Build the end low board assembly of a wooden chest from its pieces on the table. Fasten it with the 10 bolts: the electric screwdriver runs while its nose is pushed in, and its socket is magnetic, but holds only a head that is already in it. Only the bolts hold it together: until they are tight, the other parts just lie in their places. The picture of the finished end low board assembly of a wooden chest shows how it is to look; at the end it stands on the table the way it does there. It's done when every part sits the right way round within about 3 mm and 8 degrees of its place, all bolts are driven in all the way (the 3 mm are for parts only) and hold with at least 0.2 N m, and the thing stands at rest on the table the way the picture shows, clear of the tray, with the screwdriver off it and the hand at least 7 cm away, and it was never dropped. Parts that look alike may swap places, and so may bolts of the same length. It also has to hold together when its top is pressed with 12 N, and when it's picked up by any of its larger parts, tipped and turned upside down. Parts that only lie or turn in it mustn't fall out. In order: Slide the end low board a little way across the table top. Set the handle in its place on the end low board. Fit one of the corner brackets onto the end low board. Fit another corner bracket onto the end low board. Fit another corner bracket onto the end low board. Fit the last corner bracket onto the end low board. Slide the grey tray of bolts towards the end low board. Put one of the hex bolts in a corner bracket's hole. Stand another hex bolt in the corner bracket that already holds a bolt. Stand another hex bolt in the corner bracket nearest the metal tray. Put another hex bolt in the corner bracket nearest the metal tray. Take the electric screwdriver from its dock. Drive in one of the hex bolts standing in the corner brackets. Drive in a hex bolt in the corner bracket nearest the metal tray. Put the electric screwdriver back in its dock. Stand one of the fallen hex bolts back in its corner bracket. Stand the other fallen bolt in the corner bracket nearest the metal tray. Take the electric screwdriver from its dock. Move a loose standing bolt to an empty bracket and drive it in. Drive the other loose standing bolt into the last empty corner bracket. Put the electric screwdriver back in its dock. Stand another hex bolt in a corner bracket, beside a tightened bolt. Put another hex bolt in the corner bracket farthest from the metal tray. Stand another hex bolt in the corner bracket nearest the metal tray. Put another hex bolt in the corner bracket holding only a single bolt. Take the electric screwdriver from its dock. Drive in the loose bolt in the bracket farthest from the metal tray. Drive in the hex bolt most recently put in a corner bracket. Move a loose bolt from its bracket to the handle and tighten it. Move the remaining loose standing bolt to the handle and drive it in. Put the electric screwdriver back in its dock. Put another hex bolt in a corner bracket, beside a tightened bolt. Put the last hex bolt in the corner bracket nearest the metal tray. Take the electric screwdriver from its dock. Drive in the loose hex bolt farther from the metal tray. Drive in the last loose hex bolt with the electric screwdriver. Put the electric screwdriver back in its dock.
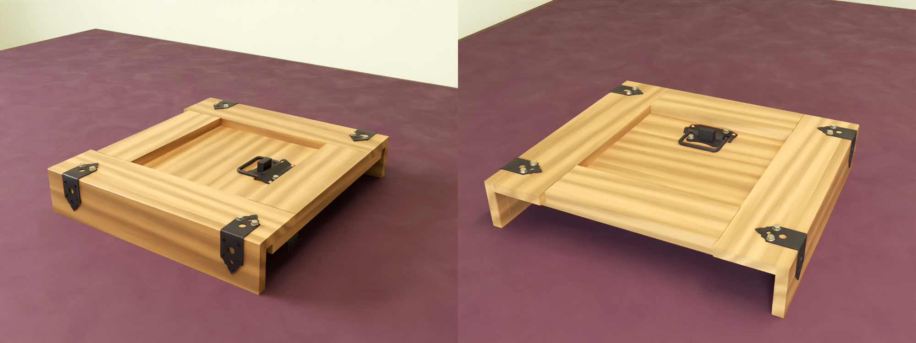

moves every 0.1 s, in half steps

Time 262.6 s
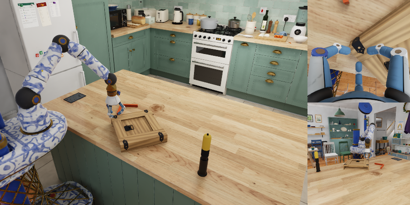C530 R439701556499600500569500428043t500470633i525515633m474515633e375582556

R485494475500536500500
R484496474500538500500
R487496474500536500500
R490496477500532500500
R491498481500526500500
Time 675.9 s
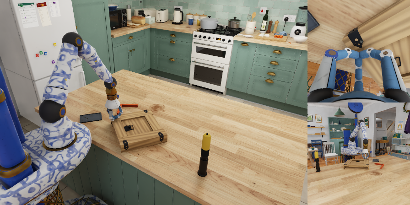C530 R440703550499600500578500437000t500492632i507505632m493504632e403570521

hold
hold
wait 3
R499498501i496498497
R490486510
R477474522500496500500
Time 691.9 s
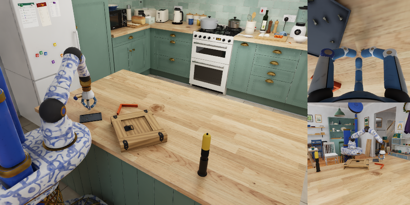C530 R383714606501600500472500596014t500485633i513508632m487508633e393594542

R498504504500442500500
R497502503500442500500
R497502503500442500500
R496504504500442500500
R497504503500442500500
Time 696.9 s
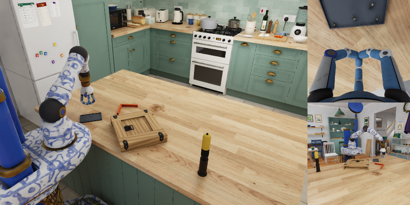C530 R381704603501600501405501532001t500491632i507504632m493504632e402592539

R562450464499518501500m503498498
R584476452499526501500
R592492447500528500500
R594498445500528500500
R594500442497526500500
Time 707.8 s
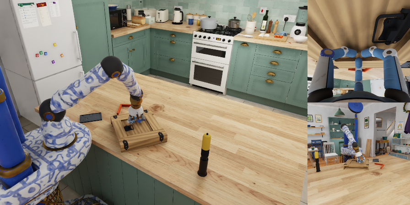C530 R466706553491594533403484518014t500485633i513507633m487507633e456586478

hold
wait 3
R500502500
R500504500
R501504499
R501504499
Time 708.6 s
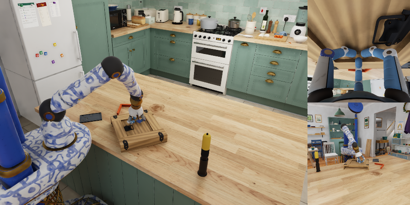C530 R467707552491594533403484518014t500485633i513507633m487507633e456586478

R501504499
R500504500
R500500500
Rt500499500i501500500
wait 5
Rt500505500i496498500m505498500
R500504500
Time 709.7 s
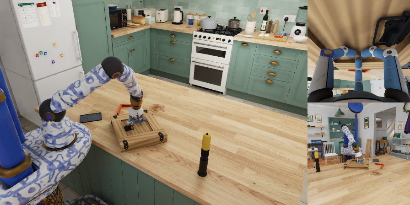C530 R467707552491594533403484518013t500485632i513507632m488507633e456587478

Rm505497500
R501496499t500504501i496498501m505497500
Rt500504501i497498501m504497500
R500504500t500504500i496497500m504497499
Rm501499499
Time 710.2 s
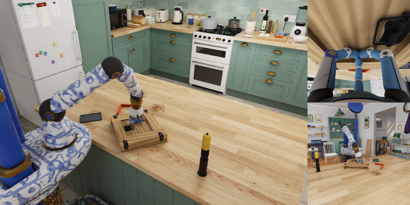C530 R467707552491594533403484518001t500492633i508505633m494504633e456587478

Rt500502498i497498497m504498497
Rt500503497i495497495m506497496
hold
Ri495497496m505497497
Rt500504497
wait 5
Ri495496496
hold
Rm504497498
hold
hold
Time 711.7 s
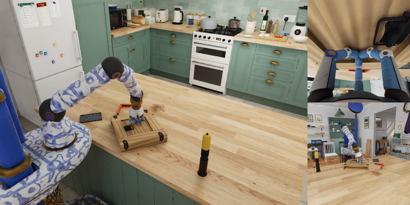C530 R467707552491594533403484518000t500492633i508505633m494504632e456587478

hold
hold
Ri494496495
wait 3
Rm504498499
hold
Rt500503498i496498497m502499499
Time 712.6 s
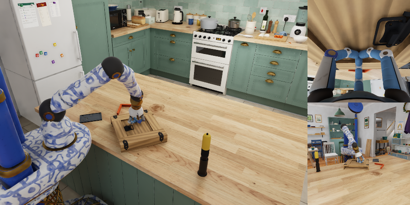C530 R467707552491594533403484518000t500492633i508505633m494504632e456587478

Rt500501500i499500500m501500500
Rt500499500i501500500m499500500
Rt500498500i502501500m499501500
Rt500497500i503501500m498501500
Rt500496500i504502500m497501500
Rt500493501i506503501m494503500
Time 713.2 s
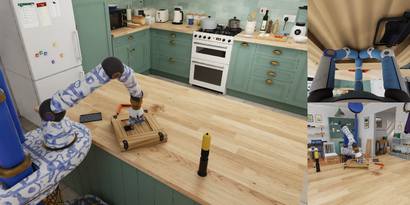C530 R467708552491594533403484518005t500489632i509506632m491505632e456587478

Rt500493501i507503501
Rt500493501i506503501
Ri505502502
Rt500496502i504502502
Rt500499501i502501501m501500500
R500500500t500504499i496498498m505497497
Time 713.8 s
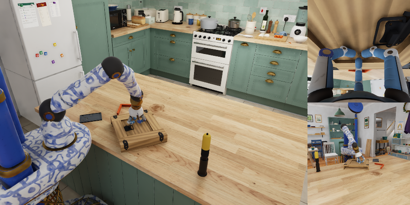C530 R467707552491594533403485518016t500484631i514508632m487507632e456587479

R499494499t500508496i491494494m510494493
R499486501t500510494i487492491m513493490
R498480504496500498500t500498502i503501503m496502503
R498480507489500497500
R497484511479500495500
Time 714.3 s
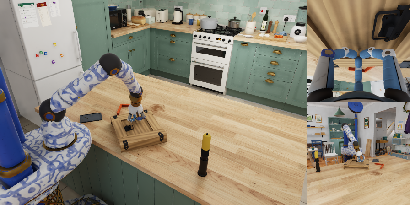C530 R467704553492595530403486519007t500487631i510505631m491505630e454584481

R497486517472502493500i503502502
R495484521468502492500
R494484520468500489500
R495486515473500489500
R497490511480500494500
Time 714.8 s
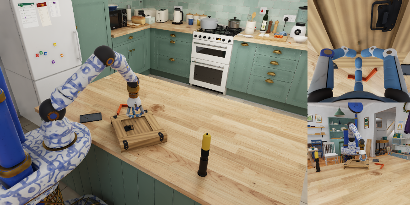C530 R466701556500600503402500522014t500485632i513507633m487507632e445580498

hold
hold
hold
hold
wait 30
R500504497507500502500
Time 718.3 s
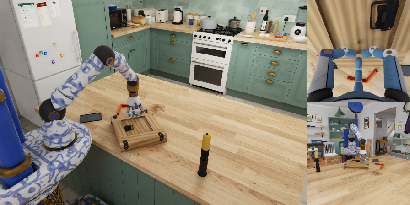C530 R466701556501600500402501522014t500485632i513507633m487507632e444581501

R502508490518502505500
R505512485527504508500
R505514482529504508500m499501500
R505514482529502508500
R503512483528502507500
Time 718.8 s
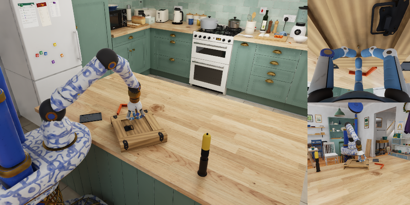C530 R466703554495598522403490523014t500485632i513507633m487507632e450581488

R503510489522502506500
R502510493515502505500
R502510496
R500510497
R499508499
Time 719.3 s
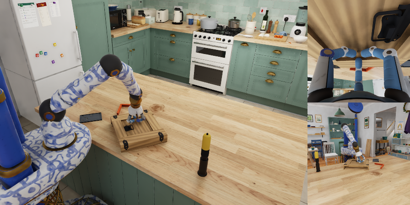C530 R466706553493594533404485522015t500485632i513507633m486508633e455585480

hold
R500500500
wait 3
R500500500
R500502500
R500504500
R500506500
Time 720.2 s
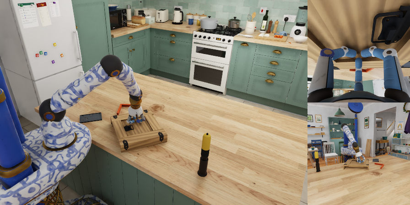C530 R466707553493594533404485522015t500485632i513507633m486508633e455585480

R500506500
R500504500
R500500500
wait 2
Ri501501500
hold
Ri501501501
hold
Rt500503500i498499500m503499500
R500502500t500505500i496498500m504498500
R501504501i496497500m504498500
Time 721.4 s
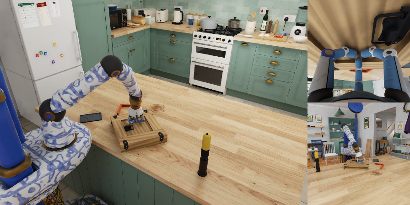C530 R466707553493594533404485523013t500486632i512508632m487507633e455586480

R501504501t500504500i496497500m504497500
R500498500t500504501i497497501m504497500
Ri497498501m504497500
R500504500t500504501i496498501m505498500
Rt500501499i499499499m502499499
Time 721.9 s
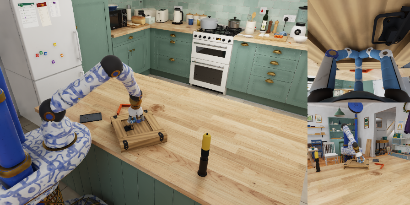C530 R466707553493594533404485523001t500493633i507504633m492504633e455586480

Rt500503497i496497496m504498496
Ri496497495m505497495
Rt500502498i497498497m504498497
Rt500501500i499499500m501500501
Rt500500501i500500501m499501502
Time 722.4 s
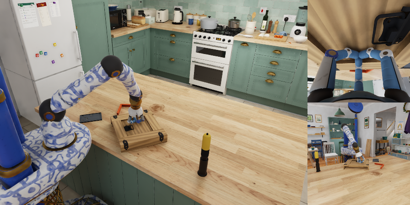C530 R466708553493594533404485523000t500493632i507505632m493504632e455586480

Rt500498501i501501501m498501502
Rt500497500i502501500m497502501
Rt500496500i503502500m497502500
Rt500492501i507504501m495503500
Rt500491501i508504501
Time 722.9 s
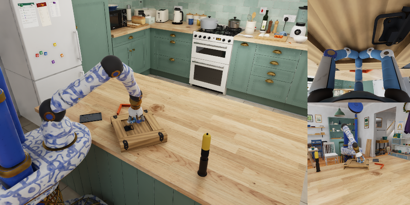C530 R466708553493594533404485522006t500490631i508506631m489506633e455586480

Rt500491502i508504502m498501500
hold
Rt500495502i505502502
Ri505501502
R500502500t500499501i501499501m502499499
R500496500t500504499i495496498m507496496
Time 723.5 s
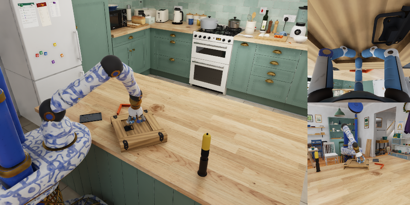C530 R466708553493594533404485523016t500483631i514509631m487507633e455586480

R500490500t500509496i490493493m511493491
R500482503497500500500t500511494i487492490m513492489
R497480506493500498500t500498502i503502503m495503503
R497484511483498497500t500495504
R495486515475498493500
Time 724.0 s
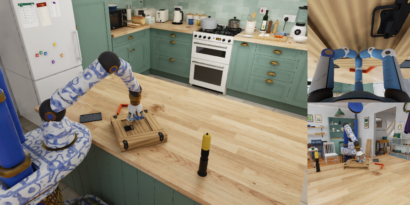C530 R466704554494596527404487523007t500487631i510505631m491505630e452582484

R495484518468500492500
R494482520468500492500
R497484517473500492500
R497490511478500494500
R497494506
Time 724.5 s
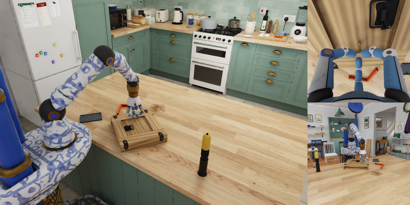C530 R465701557500600501403500525013t500485633i513507633m487507632e444580500

R500498503496500498500
R500500500
hold
hold
hold
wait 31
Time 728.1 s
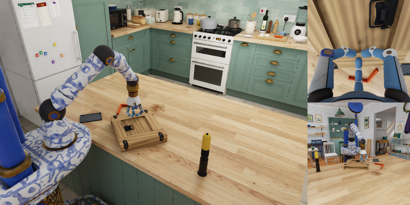C530 R465701557501600501403501525013t500485633i513507633m487507632e443580501

R501500499501500501500
R502504493510500502500
R502508487520502504500
R502512485528502507500
R503514483529502508500m499501500
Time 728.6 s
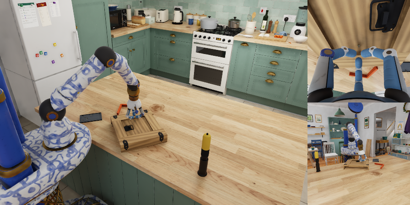C530 R466703555497599516403493525013t500485633i513507633m487507632e446580494

R503512486529504508500
R502510487525504507500
R502510490520502504500
R500510494513500502500
R499512499
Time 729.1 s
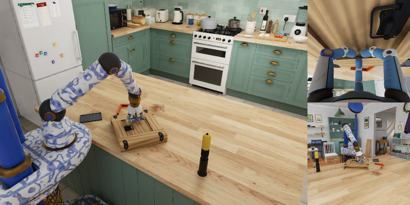C530 R466705554494594532404485525014t500485633i513507633m486508632e453583481

R500512500501500501500
hold
hold
hold
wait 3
R500502500
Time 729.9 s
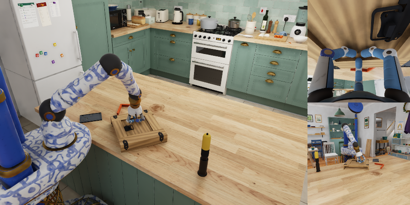C530 R466706554494594533404485525014t500485633i513507633m486508632e454584481

R500504500
R499504499
R499504499
R500504500
R500504500
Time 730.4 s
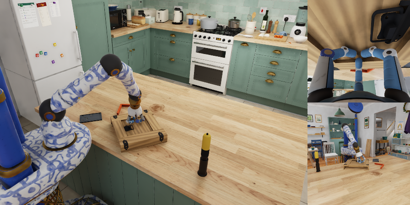C530 R466707554494594533404485525014t500485632i513507632m486508632e454585481

R500500500t500499500i501500500
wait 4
Ri501501501
Rt500499501
Rt500504500i497498500m504498500
R500502500i496498500
R500506500t500505500m504497500
R501498499t500504500i496498500m504497500
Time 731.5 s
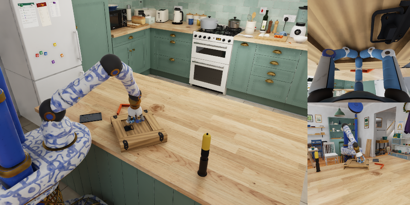C530 R466708554494594533404485525007t500489632i509506632m490506632e454585482

Rt500504501i497498501m504497500
R500504503t500504500i496497500m504498500
Rt500505500i496497500m504498500
R500504500t500501499i498499499m502499499
Rt500503497i496497496m505497496
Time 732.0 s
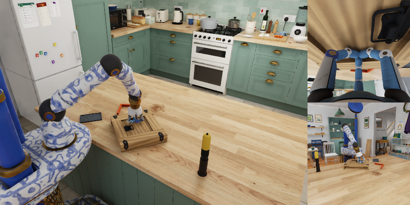C530 R466707554494594533404485525001t500492634i507505634m492504633e454585481

hold
hold
Rm504498498
Ri495497497
hold
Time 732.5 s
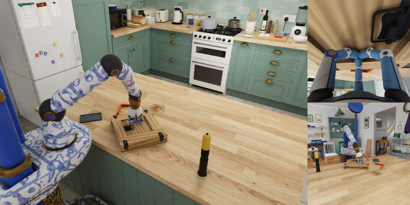C530 R466708554494594533404485525000t500492633i507504632m493504631e454585482

hold
hold
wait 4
R500500500
R500492500
R500486500t500504497
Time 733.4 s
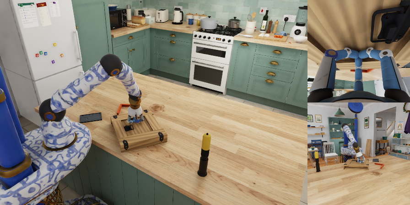C530 R466707554494594533404485525000t500492633i507504633m493504632e454585481

R499480501i495497496m504498498
R497484506490496498500
R498490507482492495500
R498496510473490492500
R497498511468488492500
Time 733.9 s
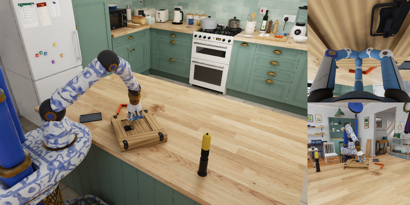C530 R465704554495598522403490522000t500492633i507504632m493504632e450582488

R495498513469488490500
R497498511473490492500
R497500508480492494500
R497504511487496495500
R497506511
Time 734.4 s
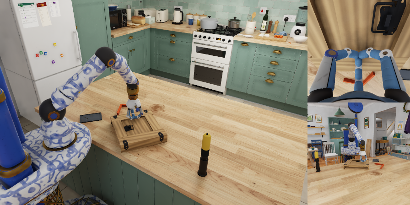C530 R465705555500600501401500515000t500492633i507504632m493504632e445583501

R495504510
R497502508
R497500508
hold
R498500504
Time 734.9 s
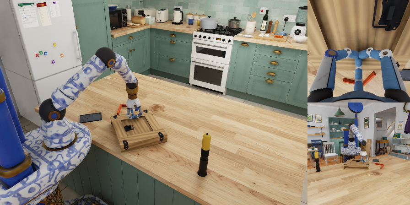C530 R464705558501600500401501515000t500492632i507504632m493504633e445584503

R500496500m504497497
R502492496i496498497
R496486496
R484480501
R467480506497506500500
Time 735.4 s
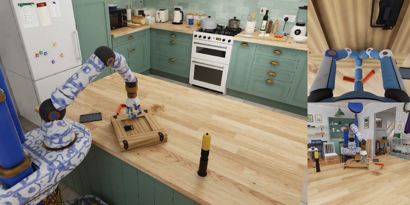C530 R463703558501600500401501515000t500492632i507504632m493504633e443581502

R451484512492516500500
R431492517485528498500
R413496521482536498500
R410496524482538498500
R420498520482534498500
